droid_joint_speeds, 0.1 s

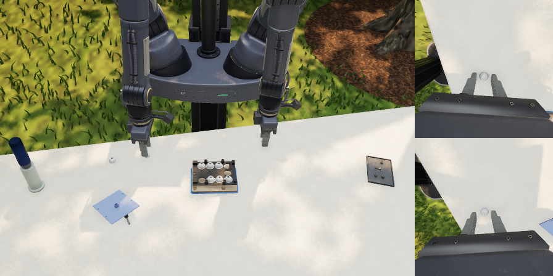R joints -25 50 -31 122 14 14 -98, 372 -184 33, -1 0 -100, 100 -4 -1, 33. L joints -17 50 -28 137 -16 -4 -73, 287 207 14, 0 0 -100, 100 5 0, 33. Torso joints 528. Base. Camera 1233 56 920, -72 -3 -69, -5 100 0

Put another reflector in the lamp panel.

[0.00, 0.00, 0.00, 0.00, 0.00, 0.00, 0.00, 0.70, 0.00, 0.00, 0.00, 0.00, 0.00, 0.00, 0.00, 0.74, 0.000, 0.000, 0.000, 0.00]
